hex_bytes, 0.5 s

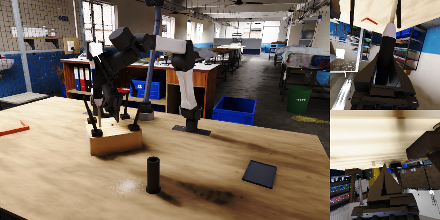R -211 360 974, 46 68 -57, 78 0 63, 0. L -252 177 846, -89 45 10, -11 1 -99, 33. Camera 1220, 0 30 95, 100 -2 0

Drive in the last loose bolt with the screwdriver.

800800800800800800FFF8677FA84980A81C80AB12
